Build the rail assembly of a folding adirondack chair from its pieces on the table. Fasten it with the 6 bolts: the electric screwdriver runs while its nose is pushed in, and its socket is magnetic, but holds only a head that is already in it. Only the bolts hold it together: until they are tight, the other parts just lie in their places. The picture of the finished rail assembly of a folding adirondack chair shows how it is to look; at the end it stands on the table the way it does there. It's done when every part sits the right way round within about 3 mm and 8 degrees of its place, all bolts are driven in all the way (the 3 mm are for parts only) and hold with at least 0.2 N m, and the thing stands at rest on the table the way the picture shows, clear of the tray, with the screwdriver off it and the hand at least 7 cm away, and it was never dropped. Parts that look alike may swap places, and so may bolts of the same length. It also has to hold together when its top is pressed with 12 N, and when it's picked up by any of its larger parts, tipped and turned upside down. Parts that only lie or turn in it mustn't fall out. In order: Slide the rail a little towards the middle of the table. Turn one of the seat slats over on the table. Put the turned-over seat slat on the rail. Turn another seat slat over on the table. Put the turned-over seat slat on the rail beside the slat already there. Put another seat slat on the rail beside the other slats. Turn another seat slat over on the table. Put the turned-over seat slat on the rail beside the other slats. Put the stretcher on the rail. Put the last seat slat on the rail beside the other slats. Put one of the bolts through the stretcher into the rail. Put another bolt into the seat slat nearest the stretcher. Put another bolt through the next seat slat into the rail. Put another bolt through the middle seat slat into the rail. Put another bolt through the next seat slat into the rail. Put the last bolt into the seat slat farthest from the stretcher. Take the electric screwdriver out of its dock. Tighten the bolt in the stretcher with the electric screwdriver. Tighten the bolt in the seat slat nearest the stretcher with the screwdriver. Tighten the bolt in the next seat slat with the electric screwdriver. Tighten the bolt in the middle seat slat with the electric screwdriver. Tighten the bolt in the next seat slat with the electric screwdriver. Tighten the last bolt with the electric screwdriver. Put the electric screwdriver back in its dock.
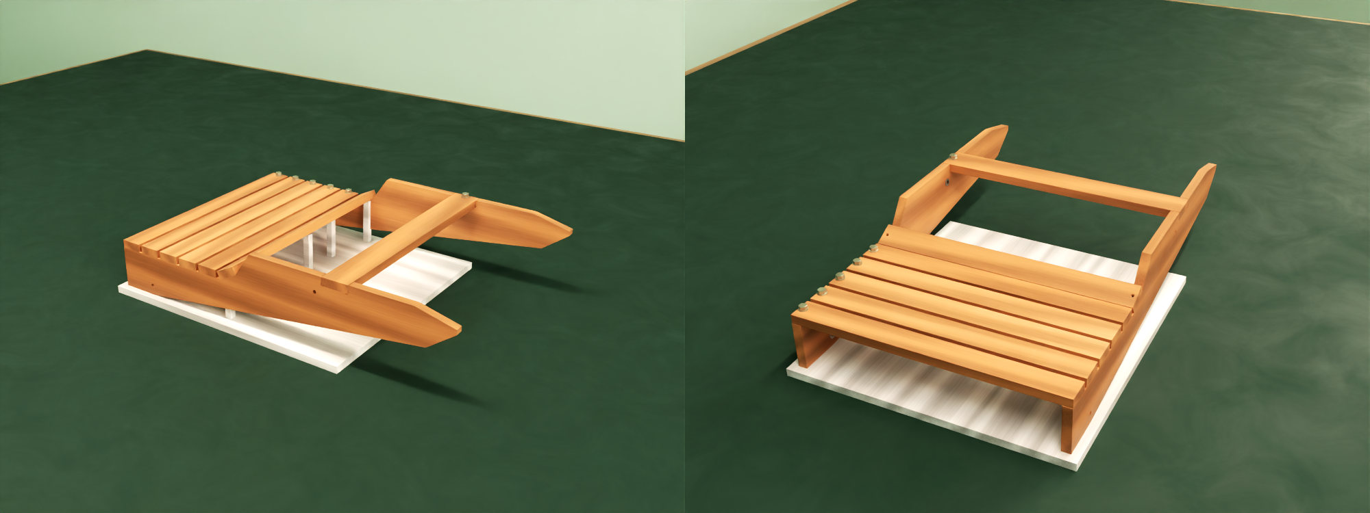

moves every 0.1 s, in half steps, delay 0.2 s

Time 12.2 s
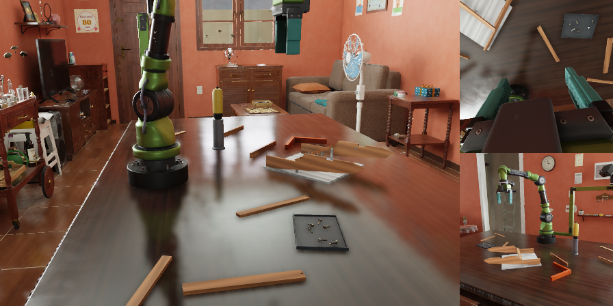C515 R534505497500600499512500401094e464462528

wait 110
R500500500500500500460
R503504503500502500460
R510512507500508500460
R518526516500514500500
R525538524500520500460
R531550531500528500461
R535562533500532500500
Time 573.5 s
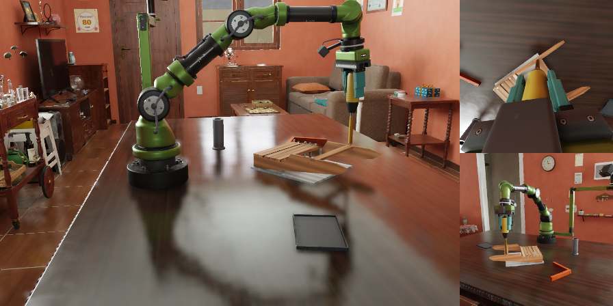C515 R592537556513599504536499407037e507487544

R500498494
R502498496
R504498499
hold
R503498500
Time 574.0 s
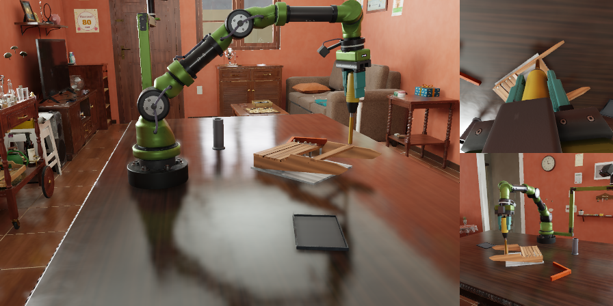C515 R592537555512599505536501407037e508487543

R499498501
hold
R499498501
hold
hold
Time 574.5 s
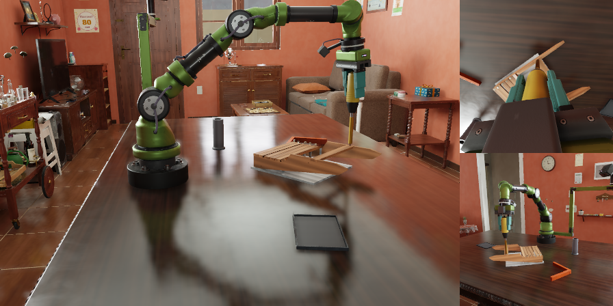C515 R592537555512599505536500407037e507487544

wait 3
R500496500
R500494500
R500492500
R500492500
hold
hold
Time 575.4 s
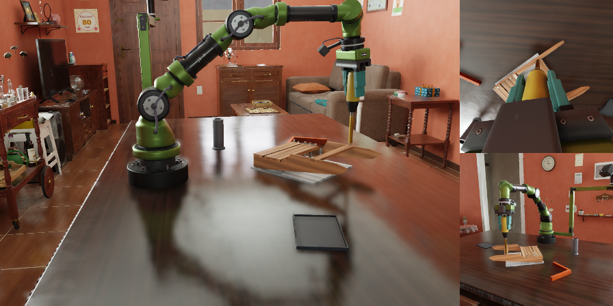C515 R592536556512599505536500407037e508487544

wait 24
R503500500
hold
R501500499
R499500499
R500502500
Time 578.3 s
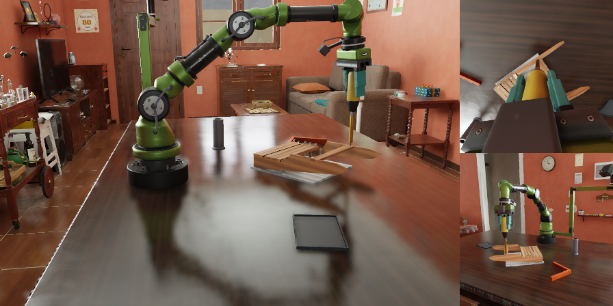C515 R592537556512599505536500407037e508488544

hold
hold
hold
hold
hold
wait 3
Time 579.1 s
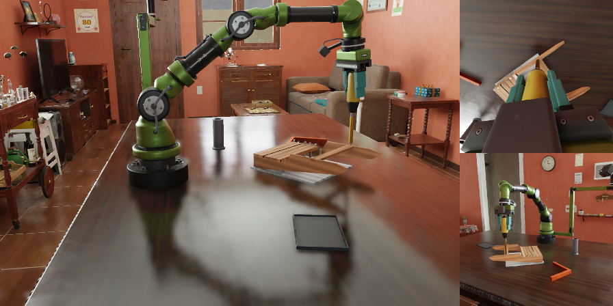C515 R592537556512599505536500407037e508488544

R500500500
hold
hold
R501500499
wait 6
R501500501
hold
R500500503499500499500
R499500501
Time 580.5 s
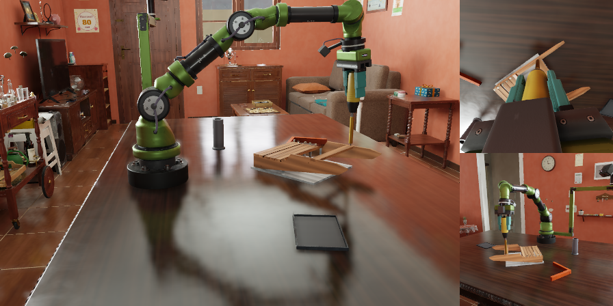C515 R592537556512599505536500407037e508488544

R499500499
R497500497
R499500496
R502500496
hold
